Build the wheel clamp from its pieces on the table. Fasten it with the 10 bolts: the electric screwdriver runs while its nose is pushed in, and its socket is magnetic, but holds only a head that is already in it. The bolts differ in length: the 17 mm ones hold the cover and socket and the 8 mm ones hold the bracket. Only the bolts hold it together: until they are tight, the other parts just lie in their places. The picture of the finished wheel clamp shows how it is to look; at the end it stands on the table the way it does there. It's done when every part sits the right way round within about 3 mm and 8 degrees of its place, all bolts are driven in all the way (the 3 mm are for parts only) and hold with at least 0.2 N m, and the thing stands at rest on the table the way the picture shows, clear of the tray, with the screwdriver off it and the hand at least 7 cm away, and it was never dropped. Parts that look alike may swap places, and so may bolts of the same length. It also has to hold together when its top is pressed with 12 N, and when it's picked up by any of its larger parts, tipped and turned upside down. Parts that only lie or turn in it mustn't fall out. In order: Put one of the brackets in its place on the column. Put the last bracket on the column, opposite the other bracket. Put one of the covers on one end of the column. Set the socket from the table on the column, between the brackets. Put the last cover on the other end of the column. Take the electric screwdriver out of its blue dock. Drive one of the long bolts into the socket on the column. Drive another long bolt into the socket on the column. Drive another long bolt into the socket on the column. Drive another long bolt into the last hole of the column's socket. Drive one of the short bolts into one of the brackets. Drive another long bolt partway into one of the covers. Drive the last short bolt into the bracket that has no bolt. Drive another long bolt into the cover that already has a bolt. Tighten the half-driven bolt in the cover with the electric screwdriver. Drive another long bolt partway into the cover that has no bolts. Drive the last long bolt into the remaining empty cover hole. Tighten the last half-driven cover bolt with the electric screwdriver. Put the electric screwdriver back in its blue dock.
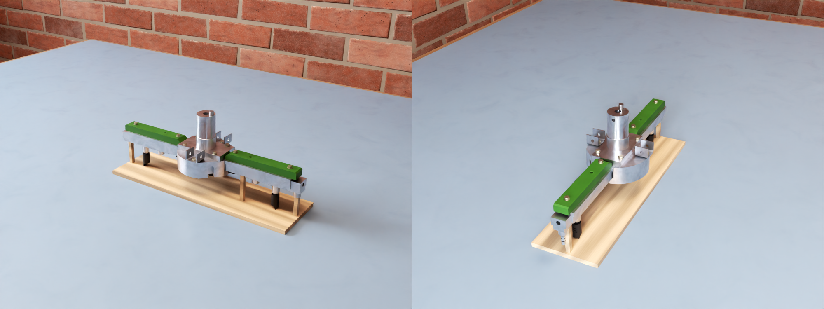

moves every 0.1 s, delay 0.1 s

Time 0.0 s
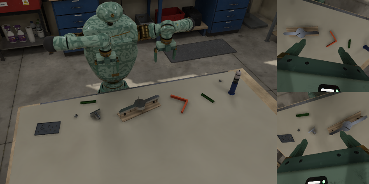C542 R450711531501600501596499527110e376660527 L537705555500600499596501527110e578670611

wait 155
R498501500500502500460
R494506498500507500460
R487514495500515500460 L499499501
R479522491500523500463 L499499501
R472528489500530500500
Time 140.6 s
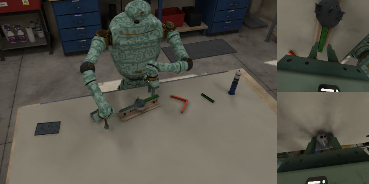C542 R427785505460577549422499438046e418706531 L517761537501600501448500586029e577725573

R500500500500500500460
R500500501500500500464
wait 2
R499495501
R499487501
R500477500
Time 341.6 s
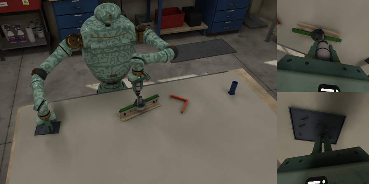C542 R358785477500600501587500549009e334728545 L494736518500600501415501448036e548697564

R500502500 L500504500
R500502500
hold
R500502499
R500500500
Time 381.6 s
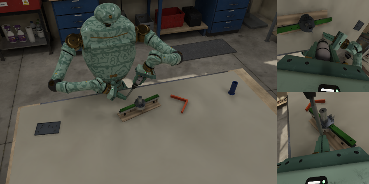C542 R474765528583555500501498400002e358743538 L492732530452588499415454474036e560716580

L499498501518469500500
L499499502517469500500
L499499502517470501500e503493502
L499499501518469501500
L499499501518469501500
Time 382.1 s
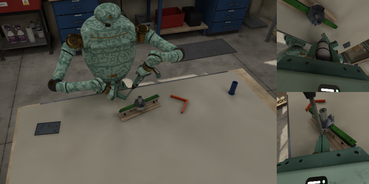C542 R474765528583555500501498400001e358743538 L492732530452588500446470421036e563710581

L499498501516473501500
L499498501512480501500
L499498501504493501500
L499498501497506501500
L499498501495510501500
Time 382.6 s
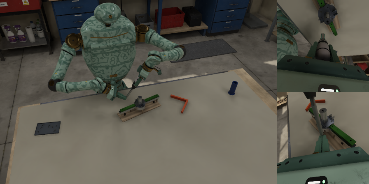C542 R474765528583555499501498400001e358743538 L492732530452588500482490402036e564706582

hold
hold
hold
hold
hold
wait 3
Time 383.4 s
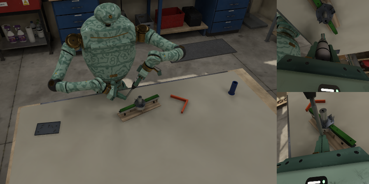C542 R474764528583555499501498400000e358743538 L492732530452588500474486405036e564707581

hold
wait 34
R500500500500500500514
R500500500500500500509
L500498501
R497498501500501501500 L502496500
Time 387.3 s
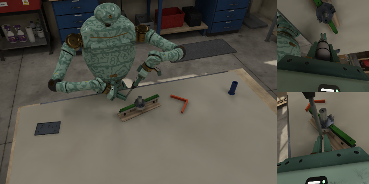C542 R474765528583555500501498400009e358743539 L492732530451587501474486405036e564707581

R491495500501501501500 L503492500
R480493497507505502500 L505486500499501500500
R470494493516512504500 L506479500499502499500
R463498490524519507500 L507474499497507495500
R459503487530524509500e475487506 L508471499494513490500
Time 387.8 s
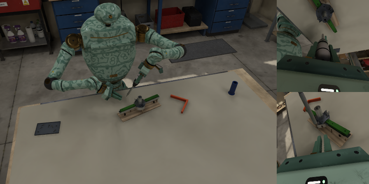C542 R464763526581559498488514402009e352741540 L494726529453588501471485405036e564704581

R458507484533528511500 L509471498492521485500
R457509482535531511500 L511473496491526481500
R456509481535534511500 L514477494491530479500
R456507482533536512500 L517484494493530479500
R457506482531537512500 L516497495496526482500e490480494
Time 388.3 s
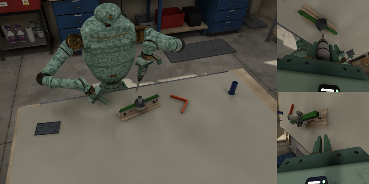C542 R441767518567574498437556446009e339735544 L500713527482598502430489429036e559688574

R455506481530539512500 L514510495498519486500e495490498
R454506481529540512500 L509522497499512492500e501502500
R454507482527541512500 L505530499
R455508481525541512500 L502532500500501499500
R455506481523542512500 L501526500
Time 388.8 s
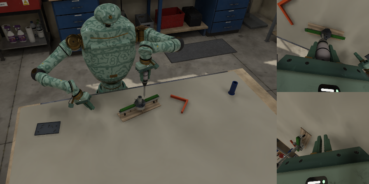C542 R418770509549587499418547532009e331729548 L506723525500600501414500448036e557686573

R454505482521544512500 L500519500
R454505482520545512500 L499511500
R456505482517544512500 L499505500
R457504483515543511500
R456504484513544511500
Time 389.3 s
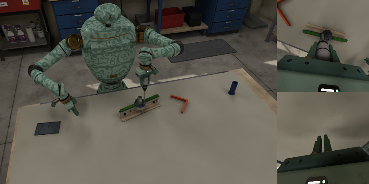C542 R397772501532595501458514590009e327724550 L506731525500600501414501448036e557693573

R453505483511545512500
R452506482509547512500
R454506482508548512500
R456507482506547512500
R457508482504545511500
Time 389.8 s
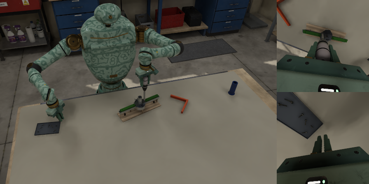C542 R374775492514599501539494592009e325721550 L506731525500600501414501448036e557693573

R466510487502535509500
R477512491501523506500
R488512495500511504500
R495510498499504502500
R499506500
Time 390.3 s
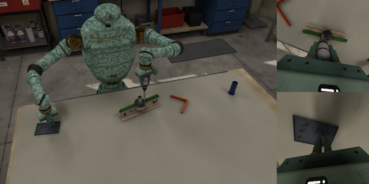C542 R359781485501600501582499557009e327723549 L506731525500600501414501448036e557693573

hold
R500499500
hold
hold
hold
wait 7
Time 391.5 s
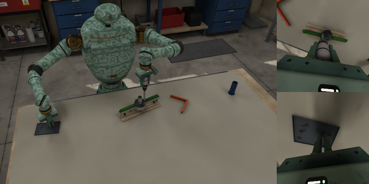C542 R359782485500600501582499557009e327723549 L506731525500600501414501448036e557693573

hold
hold
hold
hold
hold
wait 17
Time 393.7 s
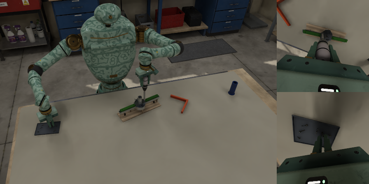C542 R359782485500600501582499557009e327723549 L506731525500600501414501448036e557693573

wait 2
L500499501
L500500501
L501501501
L501501500
L500501500
L499502501
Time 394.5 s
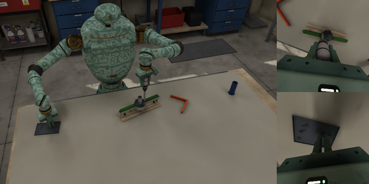C542 R359782485500600501582499557009e327723549 L506732525500600501414501448036e558694573

L500502501
L500502501
L500502501
L500502501
L500502501
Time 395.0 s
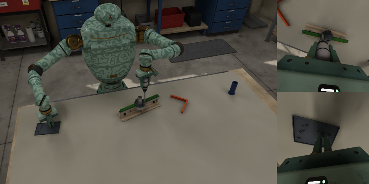C542 R359782485500600501582499557009e327723549 L506734525500600501414501448036e558695573

L500501501
L501501501
L501501501
L500498501
hold
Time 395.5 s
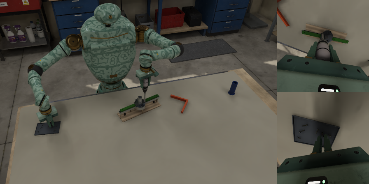C542 R359782485500600501582499557009e327723549 L506734525500600501414500448036e558696573

hold
hold
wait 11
L500500501
L500503501
L500505501
